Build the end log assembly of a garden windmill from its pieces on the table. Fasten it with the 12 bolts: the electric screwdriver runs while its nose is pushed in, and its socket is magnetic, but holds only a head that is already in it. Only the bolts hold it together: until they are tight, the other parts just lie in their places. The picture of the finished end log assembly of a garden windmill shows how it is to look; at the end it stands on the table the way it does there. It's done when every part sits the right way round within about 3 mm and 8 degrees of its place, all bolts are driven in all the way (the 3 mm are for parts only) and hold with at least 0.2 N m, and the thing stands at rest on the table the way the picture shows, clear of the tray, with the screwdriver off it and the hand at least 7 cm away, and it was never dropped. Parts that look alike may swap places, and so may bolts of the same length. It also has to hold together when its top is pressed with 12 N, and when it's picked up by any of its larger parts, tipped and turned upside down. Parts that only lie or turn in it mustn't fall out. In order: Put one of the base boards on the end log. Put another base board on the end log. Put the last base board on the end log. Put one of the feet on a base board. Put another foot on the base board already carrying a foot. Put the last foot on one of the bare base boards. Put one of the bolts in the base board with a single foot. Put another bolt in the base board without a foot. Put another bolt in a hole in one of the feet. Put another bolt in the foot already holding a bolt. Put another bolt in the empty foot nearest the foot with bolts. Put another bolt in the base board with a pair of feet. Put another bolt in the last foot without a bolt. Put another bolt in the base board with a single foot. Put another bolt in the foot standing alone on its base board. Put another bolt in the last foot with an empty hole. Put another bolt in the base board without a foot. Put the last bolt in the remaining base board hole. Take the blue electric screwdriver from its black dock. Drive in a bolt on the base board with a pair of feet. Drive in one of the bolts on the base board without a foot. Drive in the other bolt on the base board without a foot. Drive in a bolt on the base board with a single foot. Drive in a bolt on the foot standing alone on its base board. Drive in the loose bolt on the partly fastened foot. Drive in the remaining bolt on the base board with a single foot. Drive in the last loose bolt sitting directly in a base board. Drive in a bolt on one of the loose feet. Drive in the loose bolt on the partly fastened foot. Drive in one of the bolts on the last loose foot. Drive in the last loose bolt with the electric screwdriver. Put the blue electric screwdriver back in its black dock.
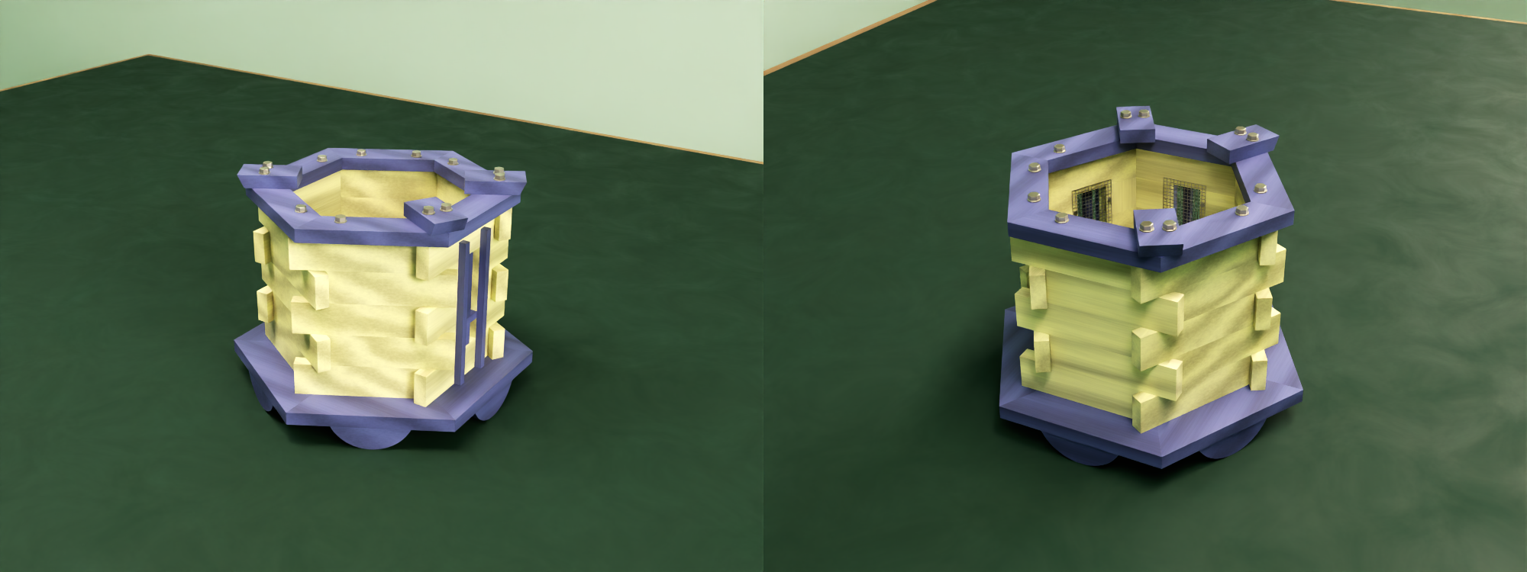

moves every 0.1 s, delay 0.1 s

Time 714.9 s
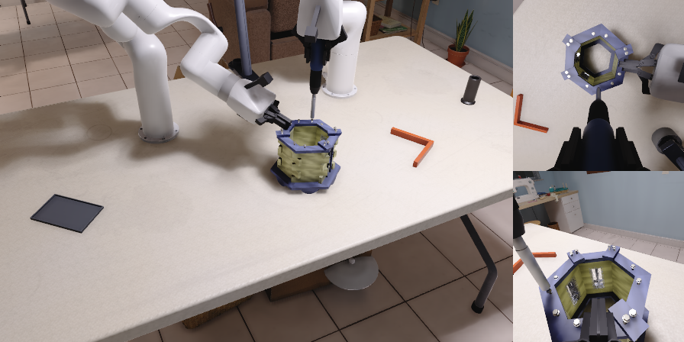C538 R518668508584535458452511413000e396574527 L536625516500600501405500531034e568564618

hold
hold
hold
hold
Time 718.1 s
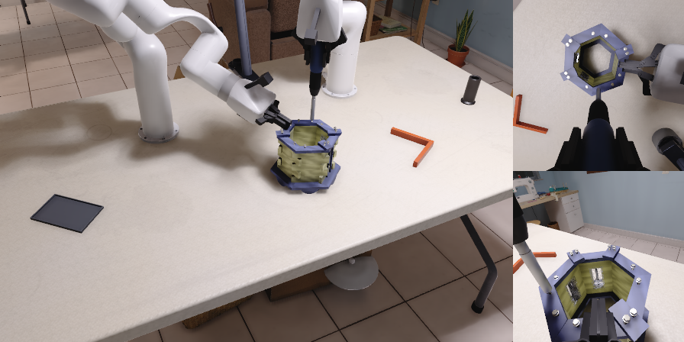C538 R518668508584535458452511413000e396574527 L535626516500600501405500531034e568564618

hold
hold
L501500500
hold
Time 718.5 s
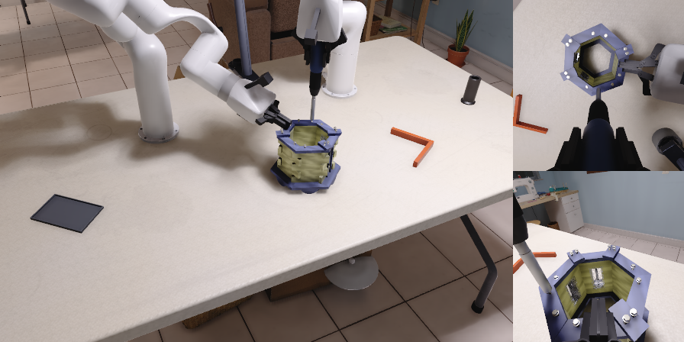C538 R518668508584535458452511413000e396574527 L535626516500600501405500531034e568564618

hold
hold
hold
hold
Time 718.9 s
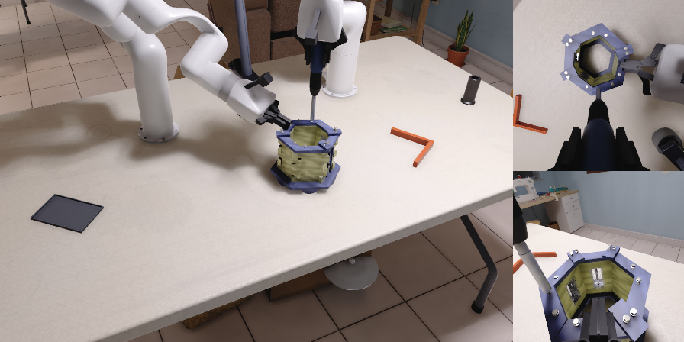C538 R518668508584535458452511413000e396574527 L536626516500600501405499531034e568564618

hold
hold
hold
hold
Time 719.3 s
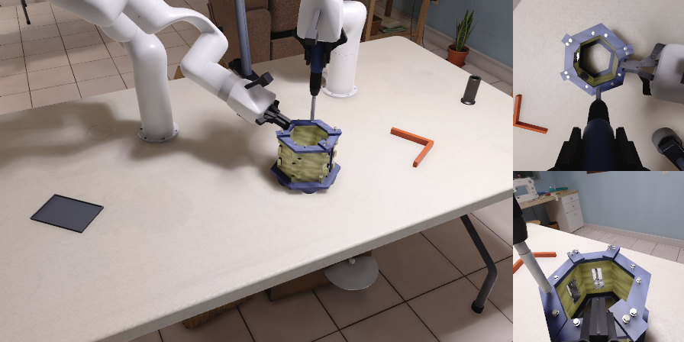C538 R518668508584535458452511413000e396574527 L536626516500600501405499531034e568564618

hold
hold
hold
hold
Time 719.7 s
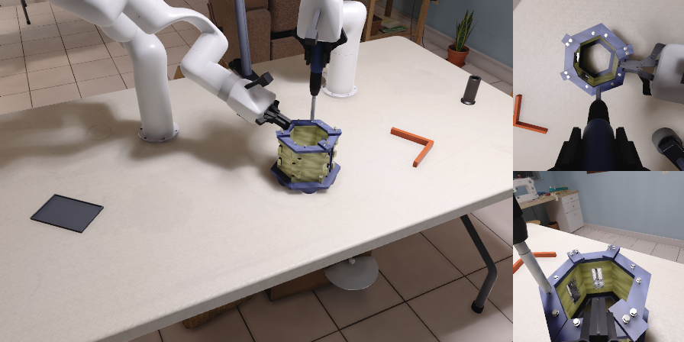C538 R518668508584535458452511413000e396574527 L536626516500600501405499531034e568564618

hold
hold
hold
hold
